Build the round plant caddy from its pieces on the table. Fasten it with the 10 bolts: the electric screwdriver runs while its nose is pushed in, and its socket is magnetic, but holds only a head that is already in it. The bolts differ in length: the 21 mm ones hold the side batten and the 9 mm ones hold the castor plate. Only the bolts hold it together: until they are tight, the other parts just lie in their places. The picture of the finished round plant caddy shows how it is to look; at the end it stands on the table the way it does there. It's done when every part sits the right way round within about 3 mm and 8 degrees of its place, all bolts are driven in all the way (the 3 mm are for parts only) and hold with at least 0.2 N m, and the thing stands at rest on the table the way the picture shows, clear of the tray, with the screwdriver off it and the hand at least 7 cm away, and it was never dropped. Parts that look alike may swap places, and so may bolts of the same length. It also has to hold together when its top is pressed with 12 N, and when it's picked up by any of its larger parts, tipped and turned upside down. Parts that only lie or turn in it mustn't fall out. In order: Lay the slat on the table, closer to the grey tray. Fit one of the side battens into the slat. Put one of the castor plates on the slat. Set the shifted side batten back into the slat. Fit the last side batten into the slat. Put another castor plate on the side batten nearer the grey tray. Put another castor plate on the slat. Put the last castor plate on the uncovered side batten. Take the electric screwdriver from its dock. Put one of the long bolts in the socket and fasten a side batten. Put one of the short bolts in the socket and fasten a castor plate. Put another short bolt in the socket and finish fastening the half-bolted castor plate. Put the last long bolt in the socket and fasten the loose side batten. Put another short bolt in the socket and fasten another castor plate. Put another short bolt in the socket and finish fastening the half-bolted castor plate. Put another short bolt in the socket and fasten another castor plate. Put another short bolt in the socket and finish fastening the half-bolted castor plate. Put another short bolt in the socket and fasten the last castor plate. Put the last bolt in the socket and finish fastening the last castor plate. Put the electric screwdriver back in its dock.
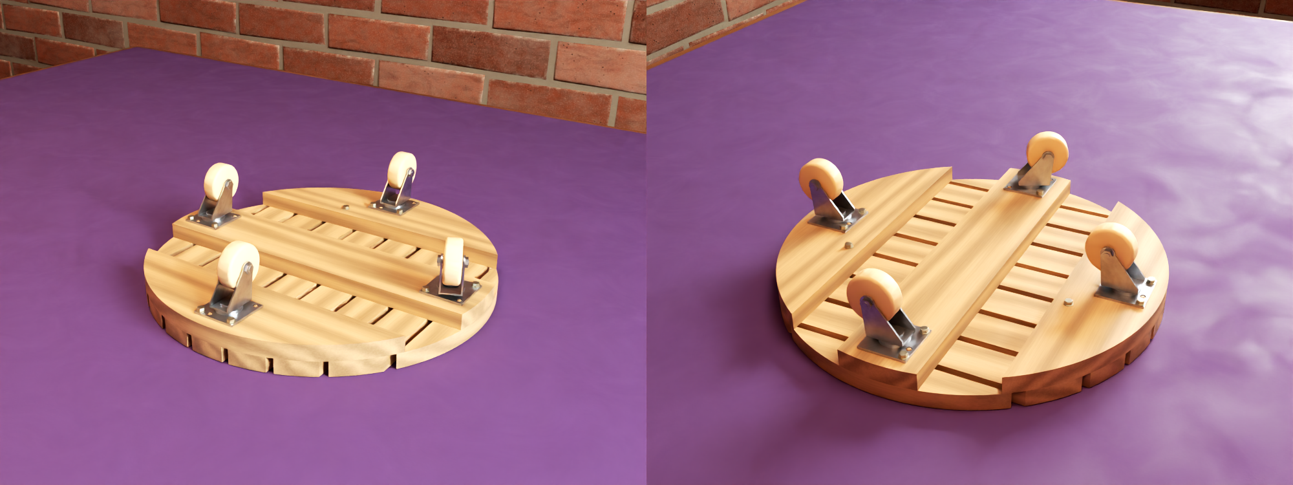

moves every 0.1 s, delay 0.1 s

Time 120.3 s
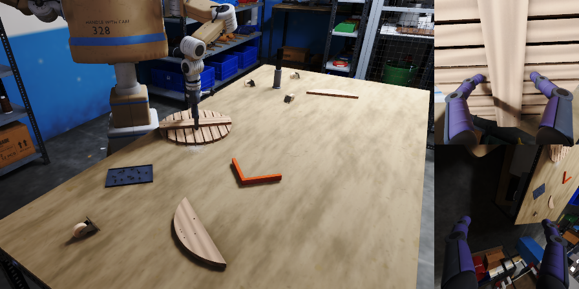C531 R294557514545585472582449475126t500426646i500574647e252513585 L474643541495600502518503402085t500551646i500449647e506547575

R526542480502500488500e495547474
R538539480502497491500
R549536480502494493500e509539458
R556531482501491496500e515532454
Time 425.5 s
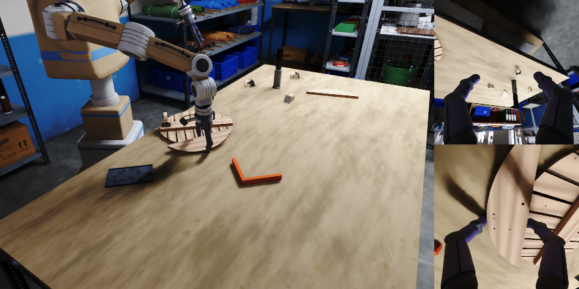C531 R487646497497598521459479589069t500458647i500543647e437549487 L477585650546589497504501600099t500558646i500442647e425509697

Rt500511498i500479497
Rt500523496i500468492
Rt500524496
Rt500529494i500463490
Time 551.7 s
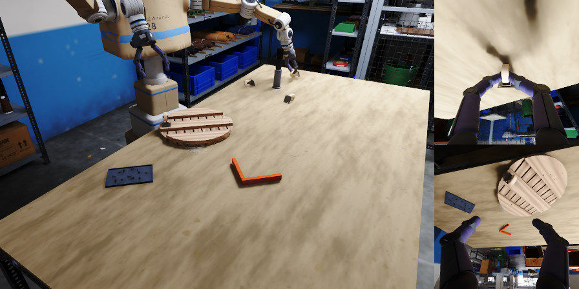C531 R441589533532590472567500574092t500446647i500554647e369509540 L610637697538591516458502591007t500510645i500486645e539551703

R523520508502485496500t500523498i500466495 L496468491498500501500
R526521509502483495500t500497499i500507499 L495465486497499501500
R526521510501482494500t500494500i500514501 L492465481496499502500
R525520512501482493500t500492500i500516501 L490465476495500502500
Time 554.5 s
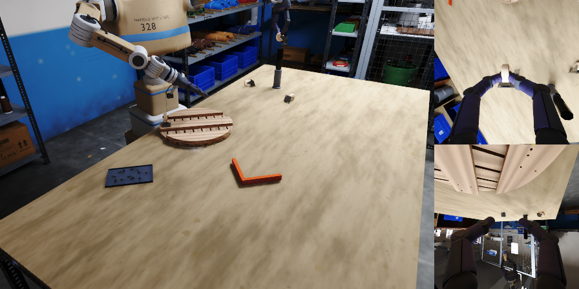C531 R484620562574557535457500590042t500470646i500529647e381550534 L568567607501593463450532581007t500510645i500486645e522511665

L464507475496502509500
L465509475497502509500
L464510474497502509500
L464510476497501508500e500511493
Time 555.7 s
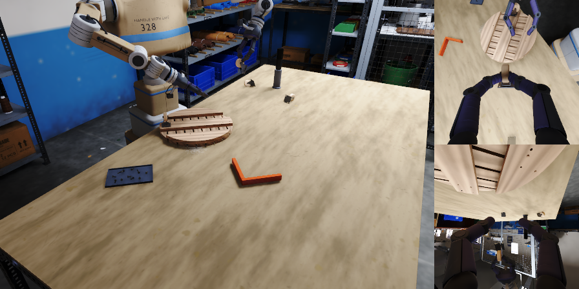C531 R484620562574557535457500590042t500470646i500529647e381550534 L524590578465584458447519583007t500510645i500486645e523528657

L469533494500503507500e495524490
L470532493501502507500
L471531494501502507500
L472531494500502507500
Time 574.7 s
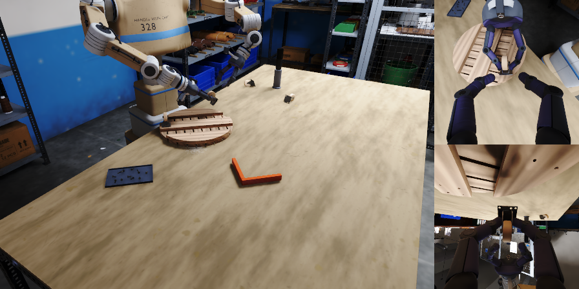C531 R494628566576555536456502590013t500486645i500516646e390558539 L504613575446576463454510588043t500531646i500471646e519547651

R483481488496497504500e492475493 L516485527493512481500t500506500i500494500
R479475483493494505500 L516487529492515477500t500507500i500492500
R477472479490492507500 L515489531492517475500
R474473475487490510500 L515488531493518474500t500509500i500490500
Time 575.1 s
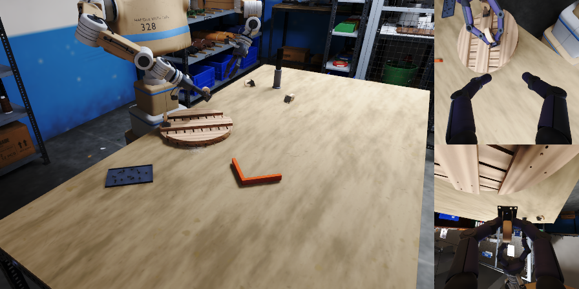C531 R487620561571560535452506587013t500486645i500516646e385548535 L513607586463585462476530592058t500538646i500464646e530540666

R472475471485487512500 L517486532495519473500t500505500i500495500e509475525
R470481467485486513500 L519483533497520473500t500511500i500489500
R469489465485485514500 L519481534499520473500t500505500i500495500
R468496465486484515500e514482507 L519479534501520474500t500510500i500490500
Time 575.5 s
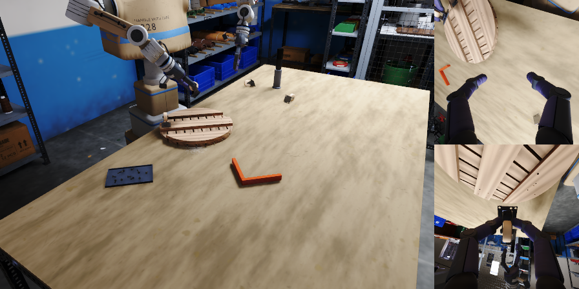C531 R474612548555578532436514575013t500486645i500516646e383531535 L521602600489592462517540590076t500547646i500454646e535530679

R466502464487484515500 L519478535503519475500t500504500i500495500
R466510465488484514500e520500506 L517477534504518475500t500507500i500493500e495469517
R469517468489485513500e523510505 L514478531505517478500t500503500i500497500e491463516
R469523470491486513500e526516506 L512480528505514481500t500503500i500496500
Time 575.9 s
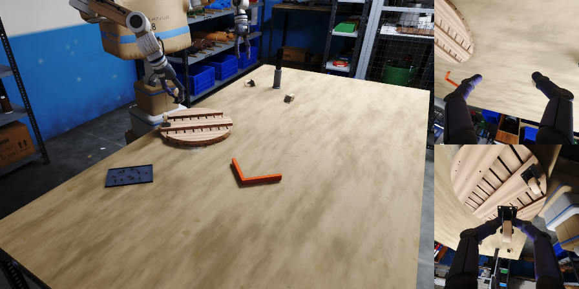C531 R459614532531592525418512555013t500486645i500516646e388526538 L530593615514592463555524580093t500555646i500446646e535519689

R471525472492487512500e527521507 L509484524505511485500e493480511
R476522477493489510500 L506488517504507490500t500501500
R481519483495491508500e521520508 L504491510502504494500e495488503
R486514489496494505500 L501496506501502497500
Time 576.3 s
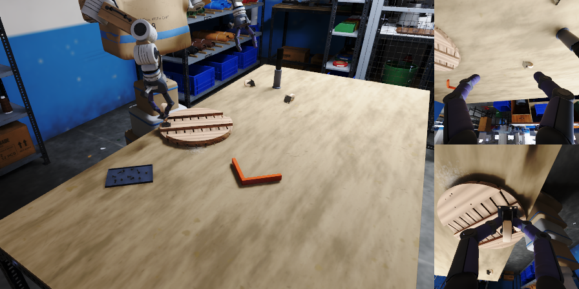C531 R447625520511598518407503538013t500486645i500516646e396533540 L535586625529589465572504569099t500558646i500442646e532509695

R490509493497496503500
R495503497 L499498501
hold
R498499502
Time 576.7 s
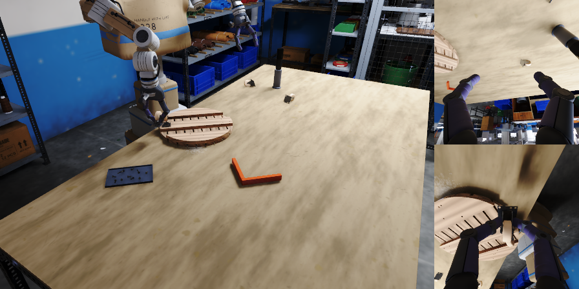C531 R443630515505599515405500531013t500486645i500516646e400537541 L536585626531588465573501568099t500558646i500442646e531507696

hold
hold
hold
B500499501
B500495508
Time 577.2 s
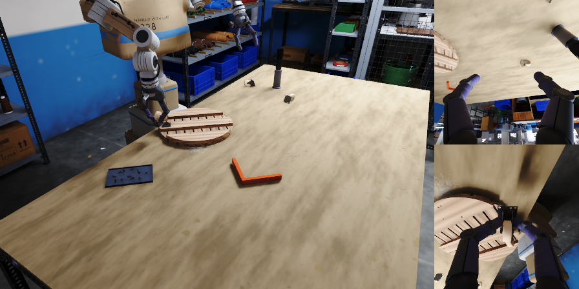C531 R442630516505599515405500531013t500486645i500516646e399537541 L536585626531589465573502568099t500558646i500442646e531507696

B500487520
B500478534
B501469547
B502462558
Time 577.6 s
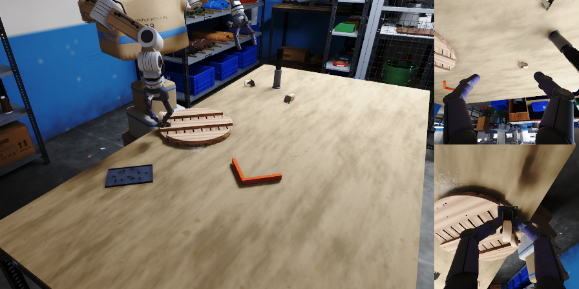C531 R447630514504599515403500526013t500486645i500516646e402537537 L534585630533589467569502572099t500558646i500442646e524507699

B502457566
B502454570
B503452573
B503454571
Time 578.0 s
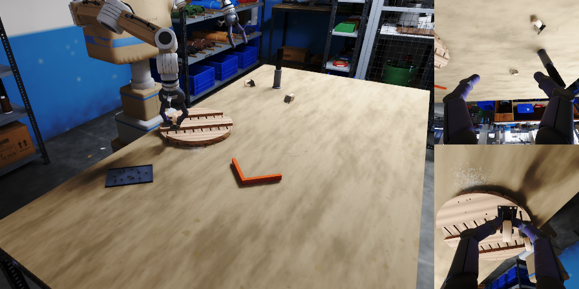C531 R462630510501599516400500507013t500486645i500516646e414537524 L525585640538589474554502584099t500558646i500442646e502507707

B502456566
B501463556
B501469547
B501478534
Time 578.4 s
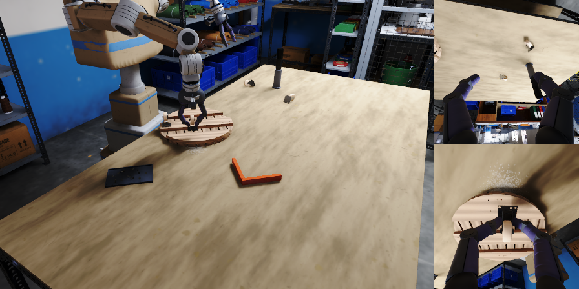C531 R478630508498599516401500486013t500486645i500516646e428537513 L513585648543589482536501593099t500558646i500442646e478507710

B500487520
hold
hold
hold
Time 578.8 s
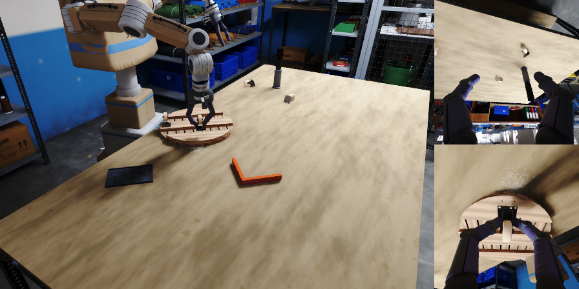C531 R484630509496599516402500480013t500486645i500516646e434537510 L509585651544589485529501596099t500558646i500442646e470507710

hold
hold
hold
hold
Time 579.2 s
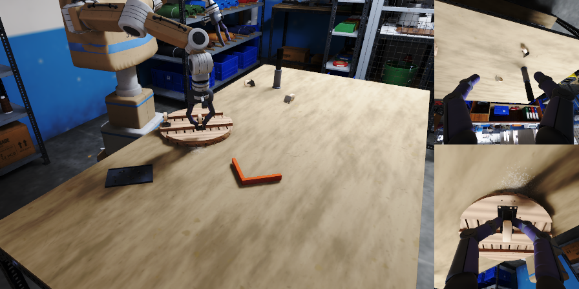C531 R484630509497599515402500480013t500486645i500516646e434537509 L509585651544589485529502596099t500558646i500442646e470507710

hold
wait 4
R497499501
R497501501
R497504501
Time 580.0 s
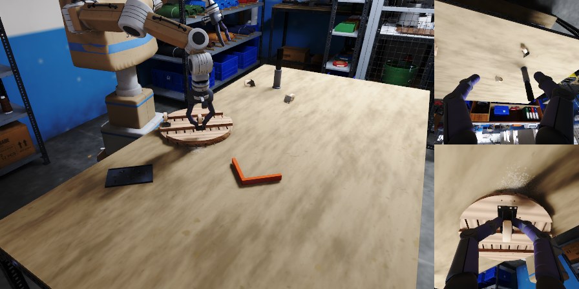C531 R483630509497599515402500480013t500486645i500516646e433537509 L509585651544589485529502596099t500558646i500442646e470507710

R497506501e504512505
R497508500
R497509501
R498508501
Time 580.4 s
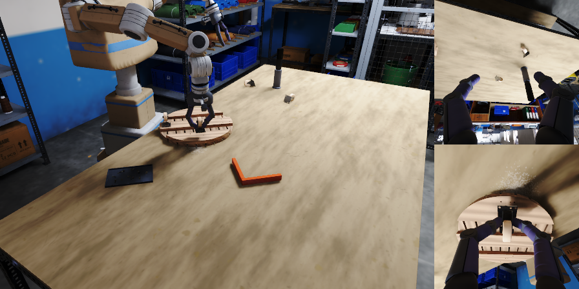C531 R483633509497599516402500480013t500486645i500516646e434540510 L509585651544589485529502596099t500558646i500442646e470507709

R498506501
R498504500
R498503500
Ri500468483
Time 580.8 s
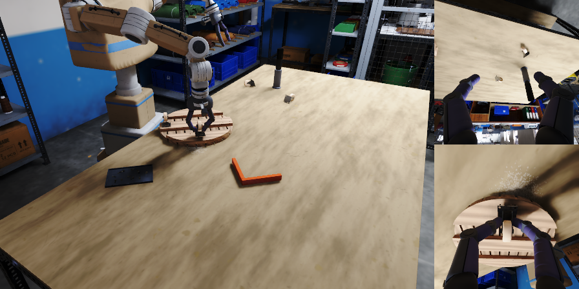C531 R483637509497599516402500480013t500486645i500516646e434543510 L509585651544589485529502596099t500558646i500442646e470507709

hold
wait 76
R498499501
R498500501501501500500
R497502501502501501500
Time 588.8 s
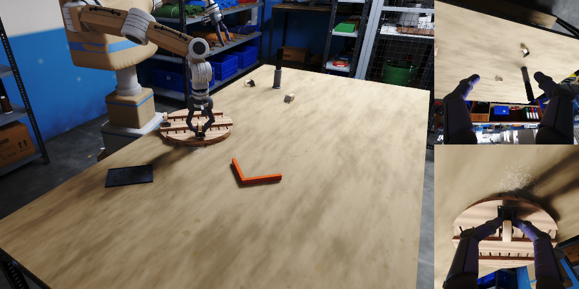C531 R483637509497599515402500480013t500486645i500516646e434543511 L509585651544589485529502596099t500558646i500442646e470507709

R497503502
R498502502501500500500
R498501501
R498500500
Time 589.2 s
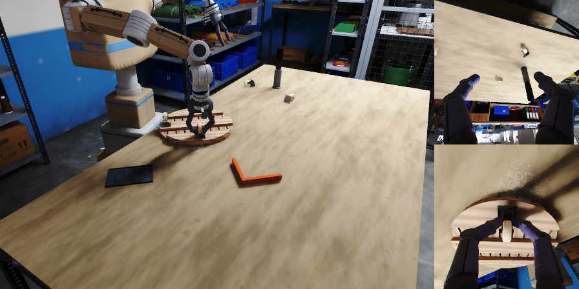C531 R483639509496598518402499481013t500486645i500516646e435545512 L509585651544589485529502596099t500558646i500442646e470507709

R497500500
hold
hold
hold
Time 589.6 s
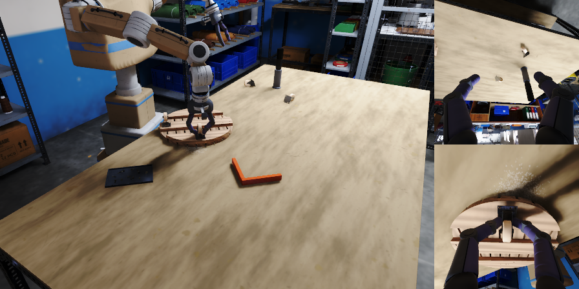C531 R483639509496598518402499481013t500486645i500516646e435546512 L509585651544589485529502596099t500558646i500442646e470507709

hold
hold
hold
hold
hold
hold
hold
hold
hold
hold
hold
hold
hold
hold
hold
hold
hold
hold
hold
hold
R498499501
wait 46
Rt500520491i500470485
Rt500510496i500485494
Rt500499500i500500501
Rt500498500i500502500
Rt500496500i500504500
Rt500492500i500507499
Rt500492500i500507500
Ri500504500
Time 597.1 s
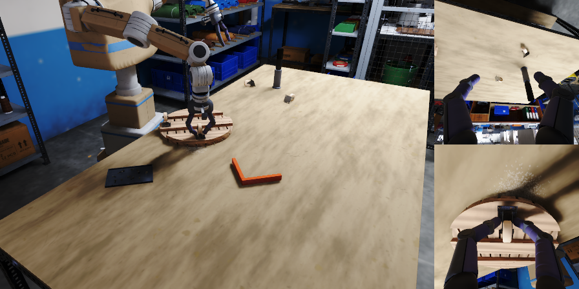C531 R483640509496598518402499481023t500480646i500520646e435546512 L509585651544589485529502596099t500558646i500442646e470507709

hold
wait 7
R497499501
hold
hold
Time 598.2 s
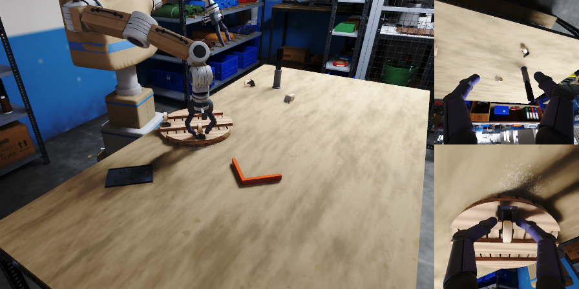C531 R483640509496598518402499481033t500475645i500524646e435546512 L509585651544589485529502596099t500558646i500442646e470507709

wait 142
L499500501t500498500i500503500
R498496500 L502503502499499500500t500499500i500502500
R498493500t500499500i500502500 L506508504497497500500t500495500i500506500
R498488499 L511515507495494500500
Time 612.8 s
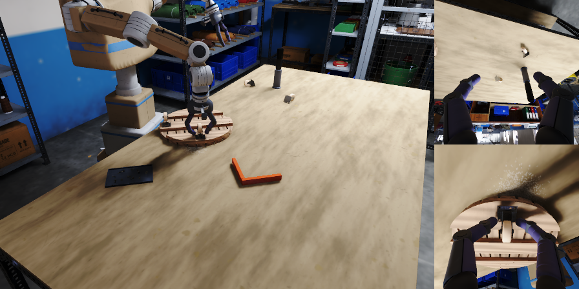C531 R483639509496598518402499481033t500475645i500524646e435546512 L510586651544589485529502596097t500557646i500444646e471507710

R498483499t500497500i500504500 L515522510494492500500t500489500i500511500
R498477498500501500500e499491498 L519528513492490501500i500506500
R497473498500504500500t500494500i500505500 L522534516489488501500t500493500i500511500e502532518
R496471500499508499500 L523539519488486501500t500495500i500511500
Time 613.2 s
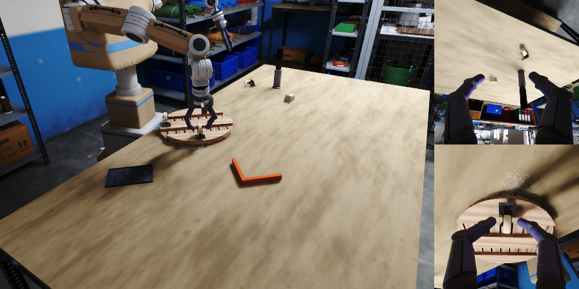C531 R483633508496598518402500481038t500472646i500528646e434541511 L517595655545588482517511598078t500547646i500453646e472517715

R495470502498513499500t500493500i500507500 L522540520487485501500t500495500i500512500
R493475504498519499500 L517542521487485501500t500494500i500511500
R493475506498525498500t500493500i500507500 L515540520488485501500t500489500i500510500
R492477508498529498500t500494500i500507500 L511534517489487501500t500488500i500505500
